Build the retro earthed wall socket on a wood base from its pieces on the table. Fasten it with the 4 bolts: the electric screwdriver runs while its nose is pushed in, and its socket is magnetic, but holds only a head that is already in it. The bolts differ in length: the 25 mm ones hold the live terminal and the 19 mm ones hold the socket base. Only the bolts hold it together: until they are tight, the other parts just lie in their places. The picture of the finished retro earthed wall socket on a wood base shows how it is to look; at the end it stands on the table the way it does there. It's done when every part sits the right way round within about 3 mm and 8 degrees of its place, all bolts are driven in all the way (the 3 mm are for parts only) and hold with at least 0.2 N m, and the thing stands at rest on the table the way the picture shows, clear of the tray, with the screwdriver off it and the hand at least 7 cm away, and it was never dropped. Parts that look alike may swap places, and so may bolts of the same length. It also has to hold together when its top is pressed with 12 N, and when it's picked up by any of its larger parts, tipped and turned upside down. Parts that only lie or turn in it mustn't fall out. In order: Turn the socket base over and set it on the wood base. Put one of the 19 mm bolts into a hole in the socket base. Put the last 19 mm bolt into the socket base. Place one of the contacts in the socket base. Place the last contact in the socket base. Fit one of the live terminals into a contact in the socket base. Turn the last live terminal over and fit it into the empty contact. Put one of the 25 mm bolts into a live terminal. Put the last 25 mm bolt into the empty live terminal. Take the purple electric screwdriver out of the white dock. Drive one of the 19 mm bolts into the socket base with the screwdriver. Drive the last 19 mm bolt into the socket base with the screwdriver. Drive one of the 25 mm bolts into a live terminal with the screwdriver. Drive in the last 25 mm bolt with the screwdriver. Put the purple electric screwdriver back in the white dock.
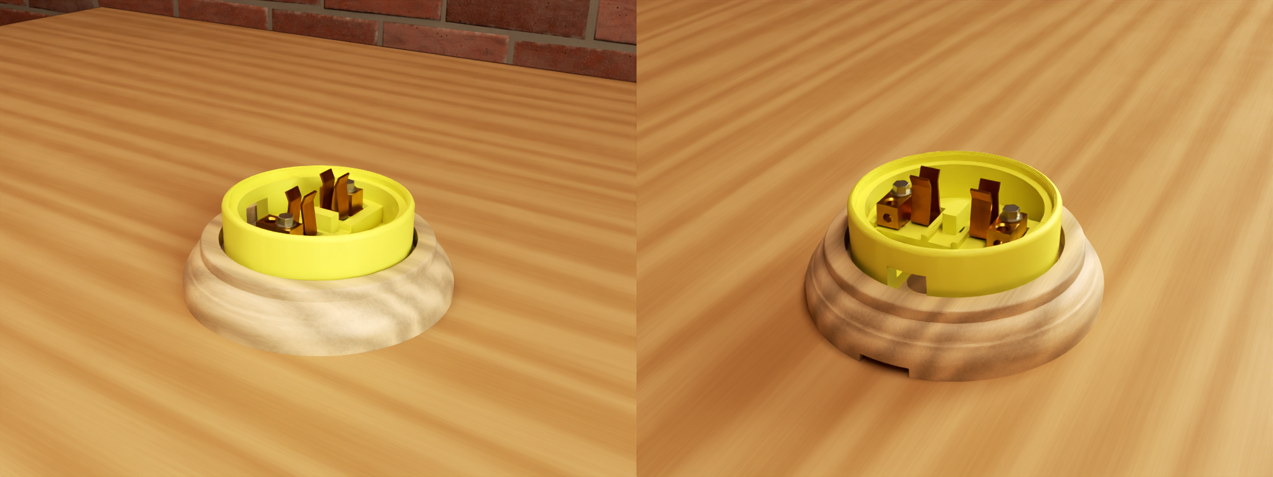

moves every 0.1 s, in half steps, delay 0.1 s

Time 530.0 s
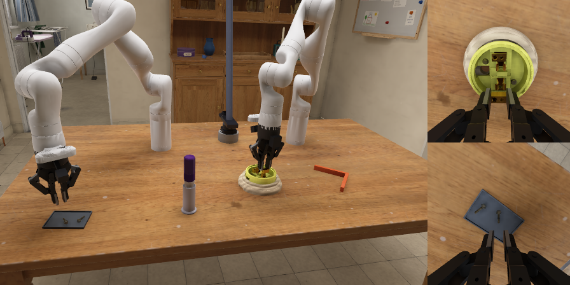C523 R394625433500600500422500437015e425504492 L548622491500600501591500542022e586491537

hold
hold
hold
hold
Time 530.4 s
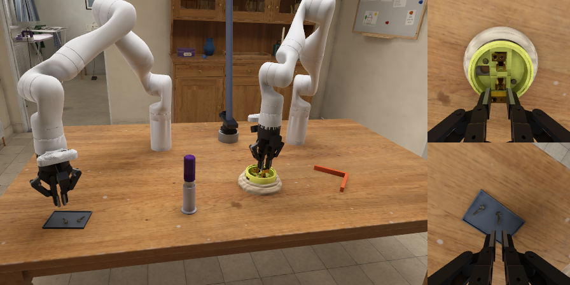C523 R394626433499600500422499438009e425504492 L548622491500600501591500542022e586491537

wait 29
L502504500
L502508500
L502512502
L502512500
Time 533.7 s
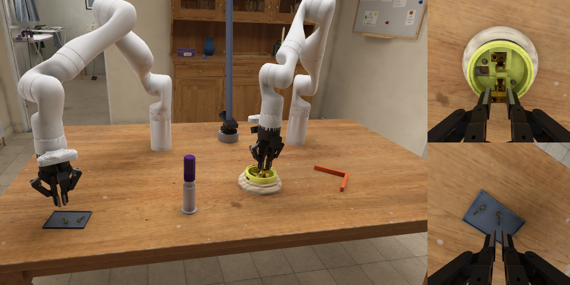C523 R394626433499600500422499438009e425504492 L548623492500600501591499542022e586492537

L500510500
L500510500
L500508500
L500510500
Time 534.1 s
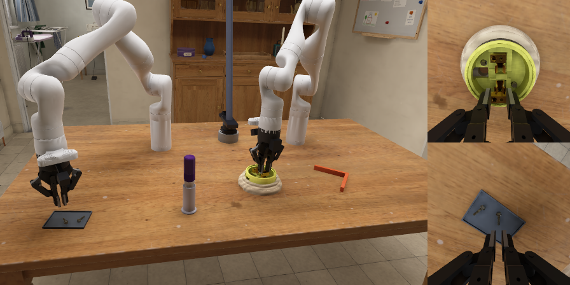C523 R394626433499600500422499438009e425504492 L549625492500600501591499542022e586493536

L500510500
L500512500
L500510500
L500508500
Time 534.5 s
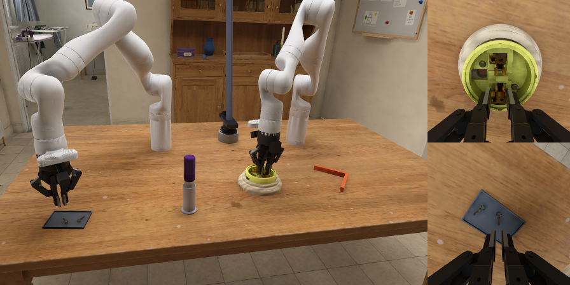C523 R394626433499600500422499438009e425504492 L549627491500600501591499542022e585494534

L500506500
L500504500
L500502500
L500502498
